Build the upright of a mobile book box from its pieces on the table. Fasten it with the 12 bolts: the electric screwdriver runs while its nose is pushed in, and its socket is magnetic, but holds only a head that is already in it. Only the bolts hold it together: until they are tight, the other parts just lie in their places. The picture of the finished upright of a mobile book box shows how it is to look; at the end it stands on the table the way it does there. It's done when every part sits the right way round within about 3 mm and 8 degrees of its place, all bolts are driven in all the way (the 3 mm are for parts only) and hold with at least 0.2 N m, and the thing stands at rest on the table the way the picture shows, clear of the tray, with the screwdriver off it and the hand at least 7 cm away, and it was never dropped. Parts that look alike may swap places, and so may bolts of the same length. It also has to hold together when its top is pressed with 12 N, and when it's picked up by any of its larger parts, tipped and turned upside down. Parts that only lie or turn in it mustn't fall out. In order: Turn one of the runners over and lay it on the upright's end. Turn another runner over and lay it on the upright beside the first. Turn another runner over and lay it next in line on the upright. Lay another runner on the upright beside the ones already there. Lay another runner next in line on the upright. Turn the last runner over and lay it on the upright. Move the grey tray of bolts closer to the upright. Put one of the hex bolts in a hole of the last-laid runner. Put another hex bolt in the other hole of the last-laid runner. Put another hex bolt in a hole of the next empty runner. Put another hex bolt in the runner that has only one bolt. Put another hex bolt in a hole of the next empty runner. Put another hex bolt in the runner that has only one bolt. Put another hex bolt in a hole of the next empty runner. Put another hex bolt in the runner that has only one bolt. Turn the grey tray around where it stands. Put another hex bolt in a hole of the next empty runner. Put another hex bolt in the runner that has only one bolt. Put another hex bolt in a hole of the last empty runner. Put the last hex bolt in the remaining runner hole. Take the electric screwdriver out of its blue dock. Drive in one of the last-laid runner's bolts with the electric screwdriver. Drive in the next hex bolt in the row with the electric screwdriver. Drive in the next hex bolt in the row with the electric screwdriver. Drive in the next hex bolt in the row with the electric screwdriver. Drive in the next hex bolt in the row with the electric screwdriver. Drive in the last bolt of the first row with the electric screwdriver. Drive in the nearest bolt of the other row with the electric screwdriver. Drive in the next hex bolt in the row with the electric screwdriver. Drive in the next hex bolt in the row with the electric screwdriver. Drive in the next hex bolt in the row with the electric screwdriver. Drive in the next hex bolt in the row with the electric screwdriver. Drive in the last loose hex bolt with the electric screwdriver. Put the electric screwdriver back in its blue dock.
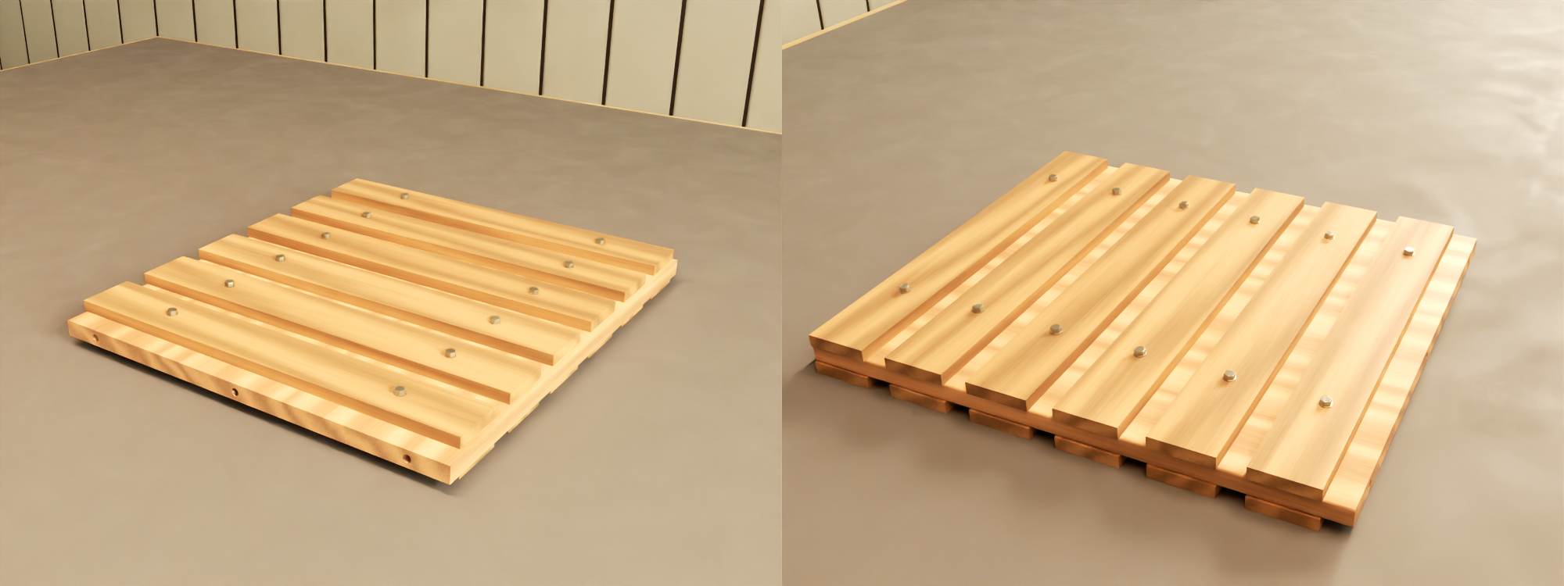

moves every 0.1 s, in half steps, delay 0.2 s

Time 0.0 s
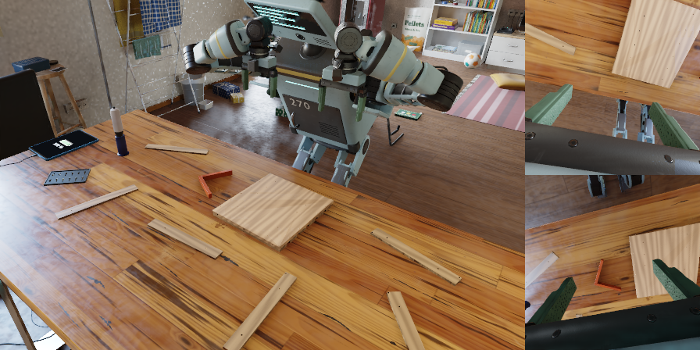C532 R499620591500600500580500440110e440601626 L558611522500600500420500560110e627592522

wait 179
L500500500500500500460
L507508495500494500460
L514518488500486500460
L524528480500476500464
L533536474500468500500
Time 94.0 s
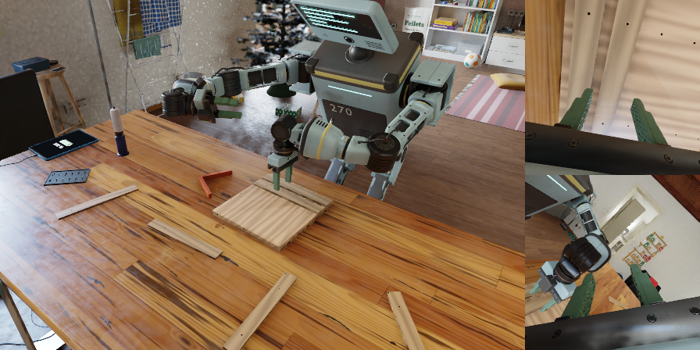C532 R485615540598500479489414451050e469621618 L522682540501600499435500424055e595637514

L568478421502524500500
L568480419500524498500
L568478419500524498500
L566476419500522500500
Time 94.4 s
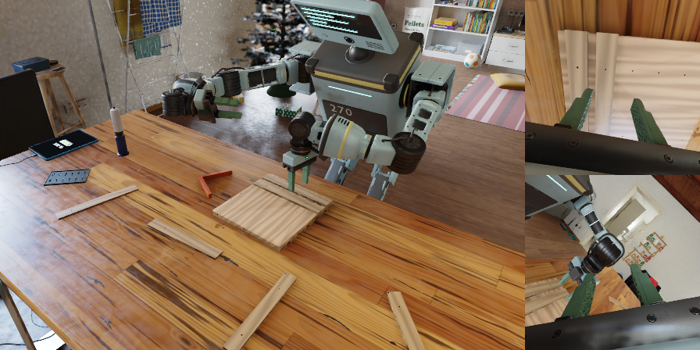C532 R485615540598500479489414451050e469621618 L536676524500600500423500436055e612633503

L566476419500522500500
L568478421500522498500
L568478421500522498500
L566478419500522500500
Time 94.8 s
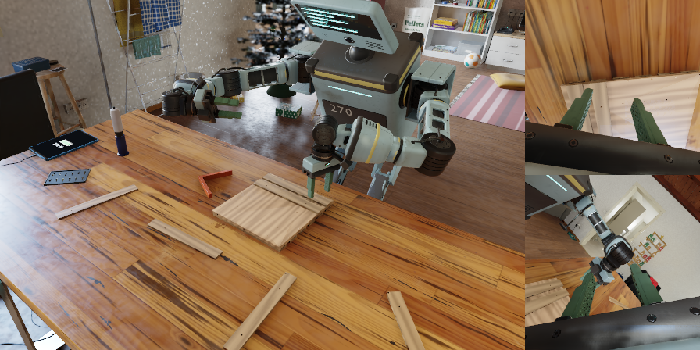C532 R485615540598500479489414451050e469621618 L552671504500600500412500452055e628629497

L567476417500522500500
L568476421500522500500
L567476423500524500500
L568478421500524500500
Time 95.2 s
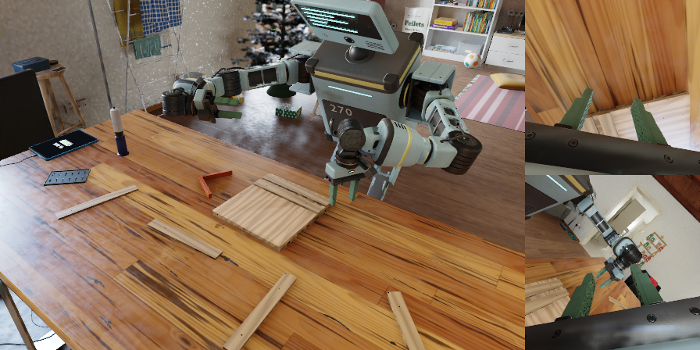C532 R485615540598500479489414451050e469621618 L565666488500600500406500466055e642626495

L568478419498522500500
L568480421498522500500
L565480425500522500500
L555482435500518500500
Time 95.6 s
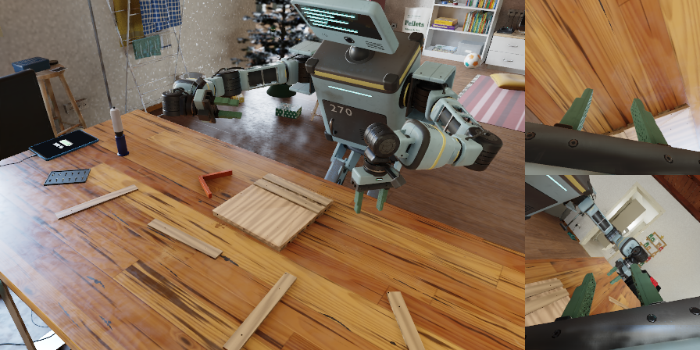C532 R485615540598500479489414451050e469621618 L582661469499600500401499485055e653623495

L541486453498512500500
L524492472498508498500
hold
hold
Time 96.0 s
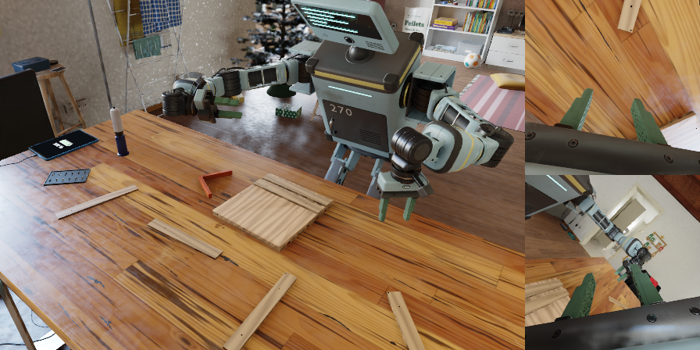C532 R485615540598500479489414451050e469621618 L591658459500600500400500495055e657621495

hold
hold
B502502500
B510507500
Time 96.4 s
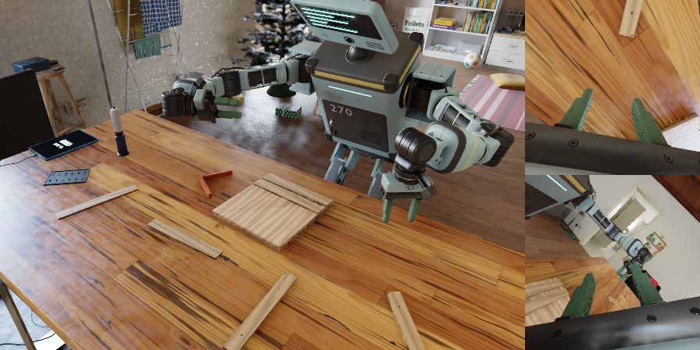C532 R485615540598500479489414451050e469621618 L591658458500600500400500495055e657620495

L500502498 B521515500
B532523500
L500506492502500500500 B538528500
B541530500
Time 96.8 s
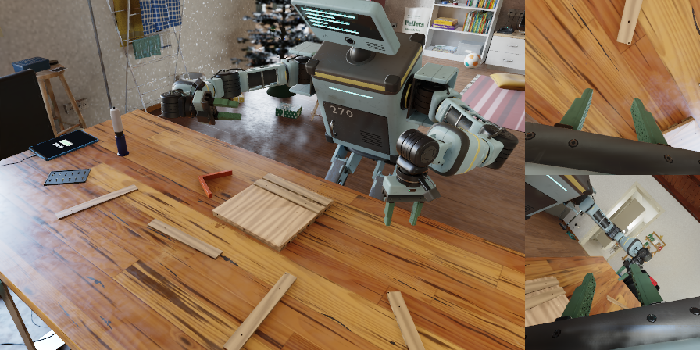C532 R485615531598500479489414451050e469621609 L591657449500600499400500495055e657620485

B539529500
B532524500
B522517500
L501498504 B510507500
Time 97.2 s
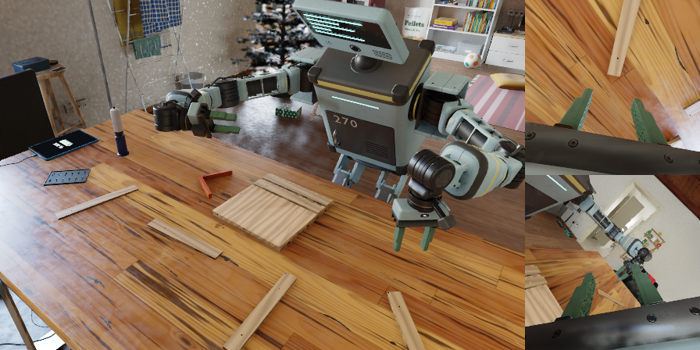C532 R485615507598500479489414450050e469621588 L591658426500600501400500495055e656620465

hold
hold
hold
hold
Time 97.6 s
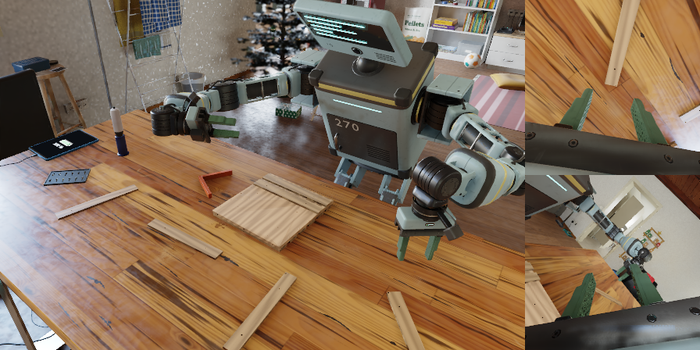C532 R484615507598500479489414451050e469621585 L591658425500600500400500495055e656621462

hold
hold
hold
hold
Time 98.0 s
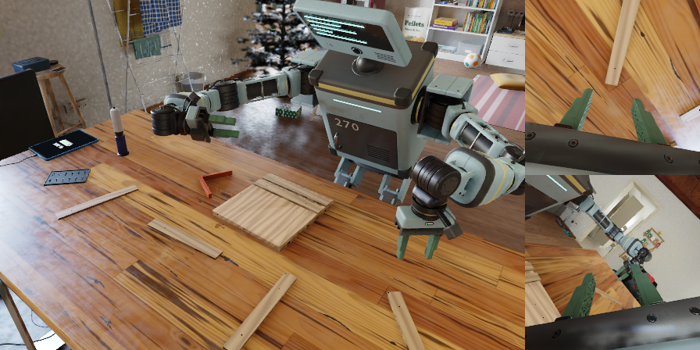C532 R485615506598500479489414451050e469621585 L591658425500600500400500495055e656621462

L500500500
hold
L500500500
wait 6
L501508494
L501524482
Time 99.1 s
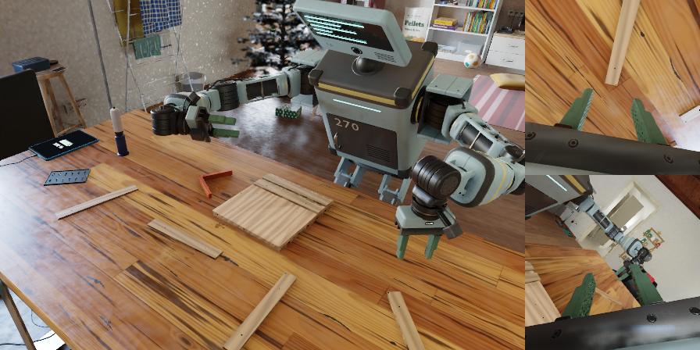C532 R485615506598500479489414451050e469621585 L591658425500600500400500495055e656621462

L500542467
L499558453
L499570443
L501576439
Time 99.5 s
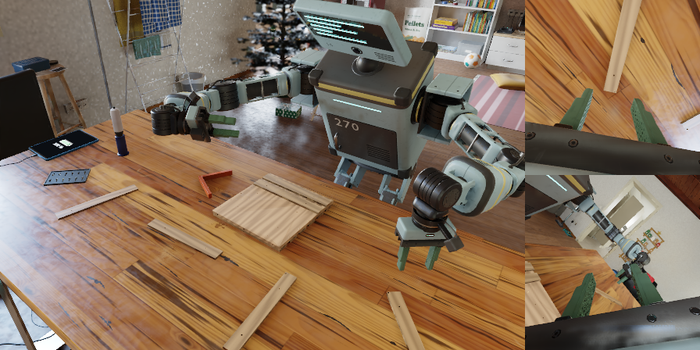C532 R485615506598500479489414451050e469621585 L591666418500600500400500495055e654623461

L501576439
L500574445
L498566455
L500558467
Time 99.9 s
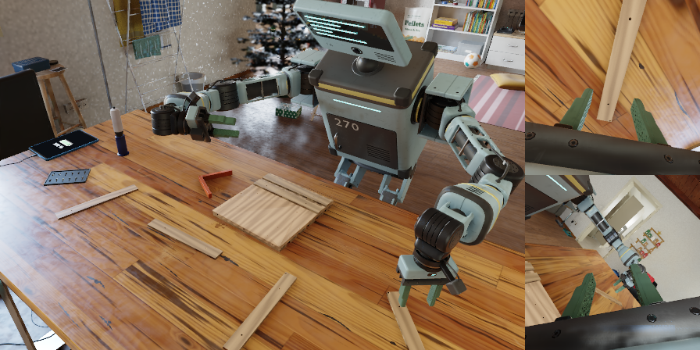C532 R485615506598500479489414451050e468621585 L591683406500600501400500495055e644628462

L500552480
L498548487
L497542493
L498532498
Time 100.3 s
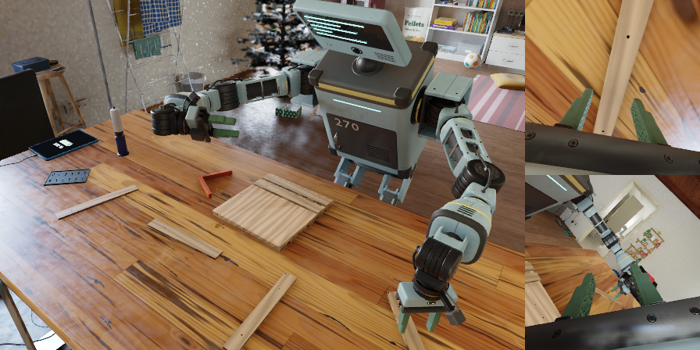C532 R485615506598500479489414451050e469621585 L591694401500600501400500495055e636632463

L500520500
L502512500
L500508498
hold
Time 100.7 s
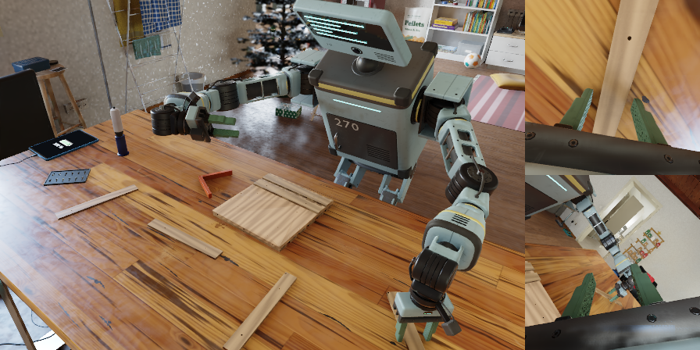C532 R485615506598500479489414451050e469621585 L591699400500600500400500495055e634635463

L500500500
hold
hold
hold
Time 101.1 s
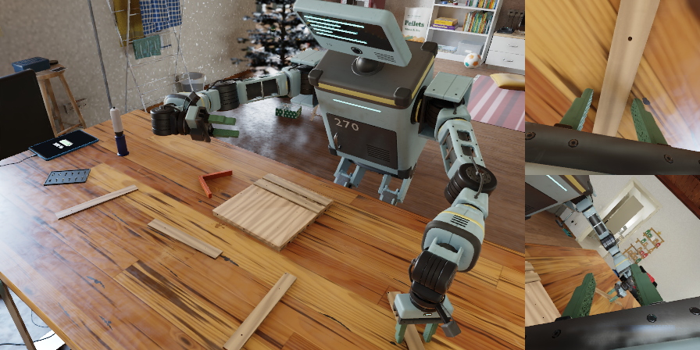C532 R485615506598500479489414451050e469621585 L591700400500600500400500495055e634635463

L500500500500500500460
L500500500500500500460
L500500500500500500460
L500500500500500500464
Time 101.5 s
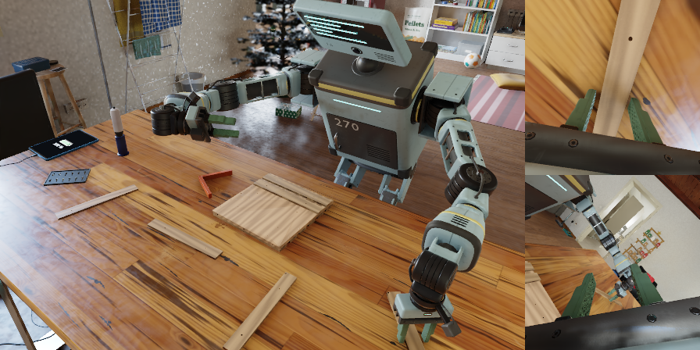C532 R485615506598500479489414451050e469621585 L591700400500600500400500495036e634635463

hold
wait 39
R501500504500502500506 L500496500
R510498520500508500500 L500476500
R519496538500514500500 L500452502
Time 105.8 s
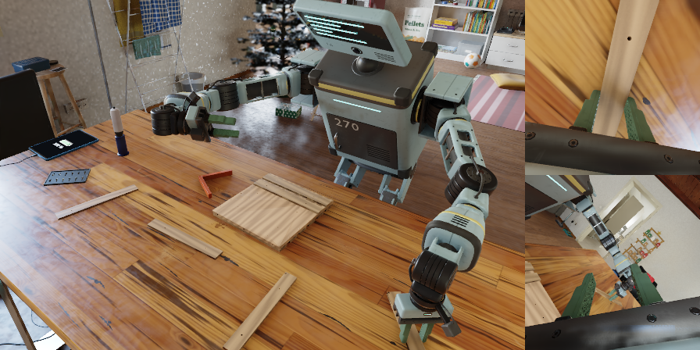C532 R485615506598500479489414451050e468621586 L591700400500600500400500495035e634635463

R524494555500518500500 L494434511
R527494562500522500500 L490428519
R532494569498524500500 L490436522502496502500
R537494576498526500500e494494639 L485452528505488505500
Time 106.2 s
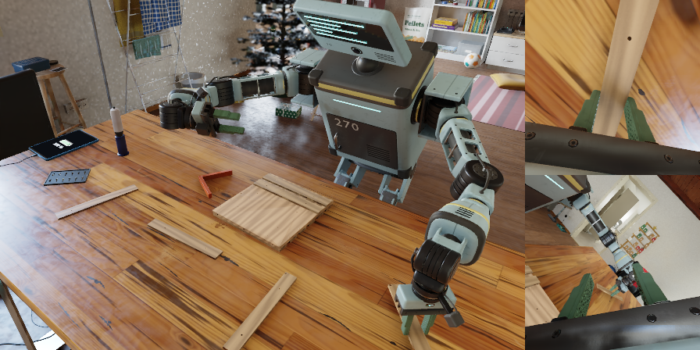C532 R489614515595500469484414452056e462623608 L590689402500600500400500495035e639630462

R541492575500530500500 L482468529509480508500
R540492567500534500500 L485478526510472510500
R550492550500530500500 L483480525512468512500
R565496524500516500500 L480482533514468513500
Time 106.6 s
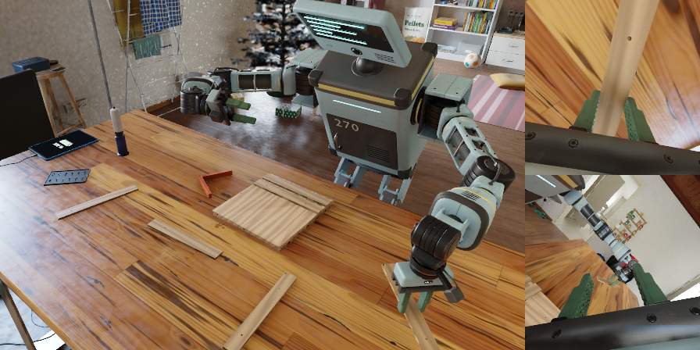C532 R497612531586500449474414457056e463622638 L587679407495600503401496484035e643628461

R569496501 L474480540514468511500
R556500482500502500500 L471478543516468511500
R536500480 L469476545516468511500
R514500490 L471474545517468509500
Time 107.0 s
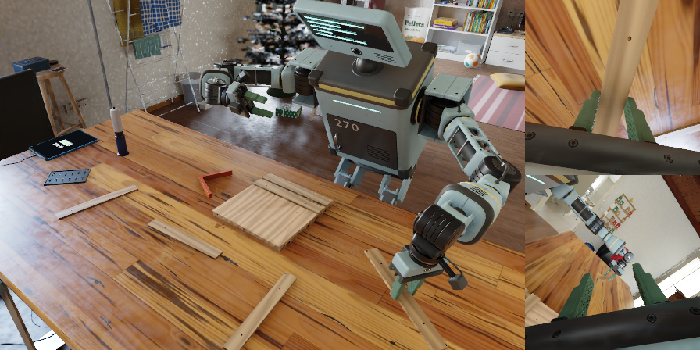C532 R510611534580500440470413460056e464621643 L582675415485598511409491460035e647629461

L473476548519470508500
R500500500 L473476548519470508500
L471476545519470508500
L471476545521470508500
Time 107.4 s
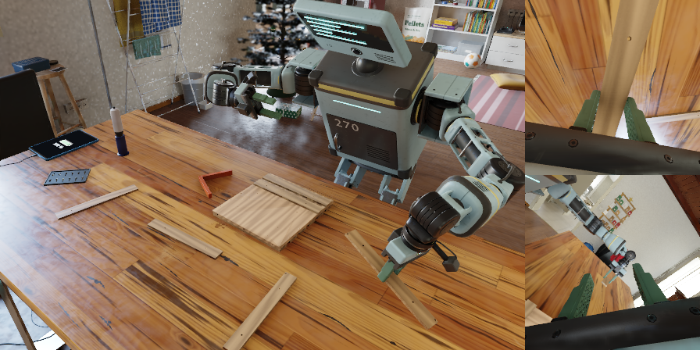C532 R513612532580500439469413460056e464621642 L576670425475595519422492438035e650630462

L473476548521470506500
L473476548521470506500
L473476546521472506500
L473474546524472504500
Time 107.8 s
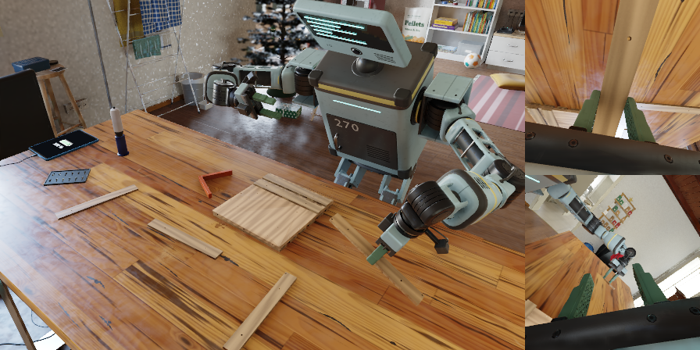C532 R514612532580500440469413460056e464621642 L570664435465590526439499421035e652632462

L471474545526472503500
L471474545526472503500
L471474545524474504500
L473476546526474503500e508500501
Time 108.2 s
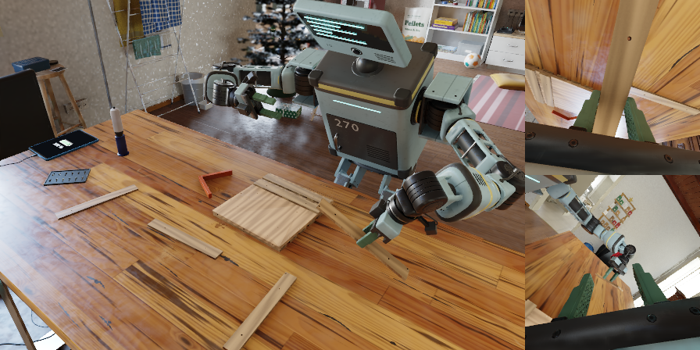C532 R514612532580500440469413460056e464621642 L563659445456584533457512411035e653633463

L473476544526474501500
L473474544526476501500
L473474548528476501500
L471474547528476501500
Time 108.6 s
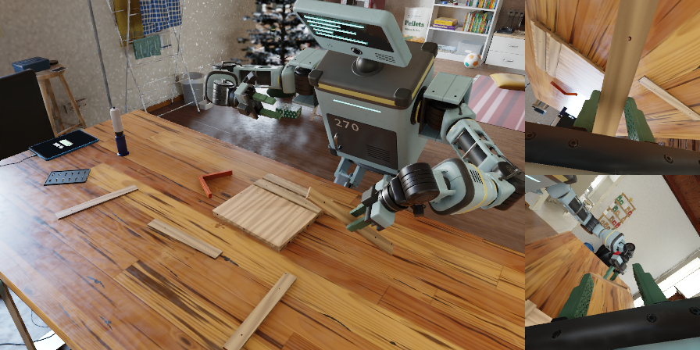C532 R514611532580500440469413460056e464621642 L557653455448576538475529408035e654633463

L471474545528478501500
L473474544531478500500
L474474542531478500500
L473474546531480500500
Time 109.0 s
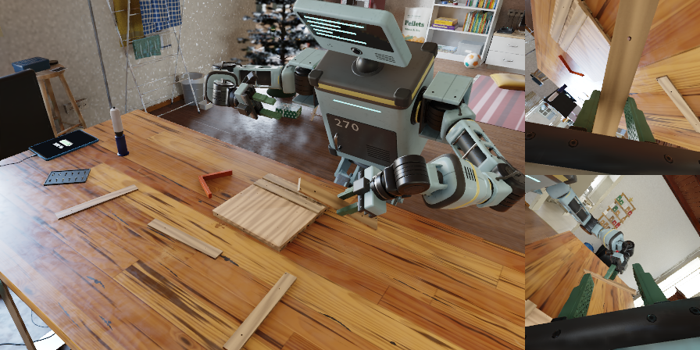C532 R514612532580500440469413460056e464621642 L551648465441567544491549413035e654635463

L475474546531482500500
L473472546533482498500
L473472546533482498500
L473472546533484498500
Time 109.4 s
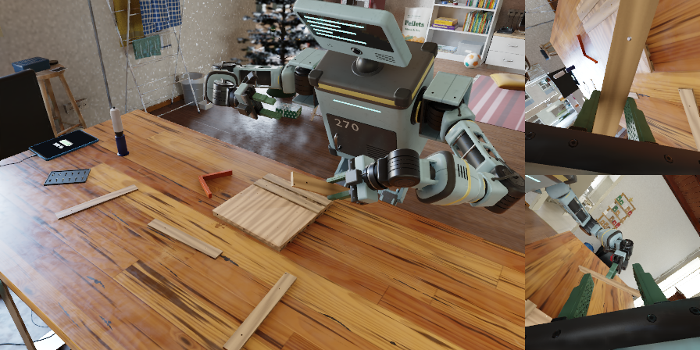C532 R514612532580500440469413460056e464621642 L546642475434557549504568426035e653636463

L473474546533484496500
L473474546533484496500
L475474544533486496500
L475474544533488496500
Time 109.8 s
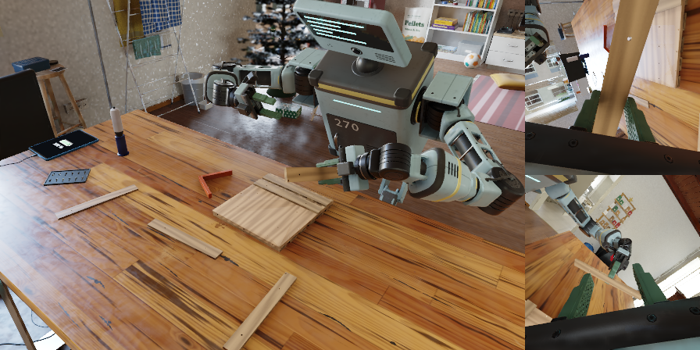C532 R514612532580500440469413460056e464621642 L539636485429546553514583447035e650638464

L475474546533488496500
L473474544535488496500
L473474544535490496500
L473474546535492496500
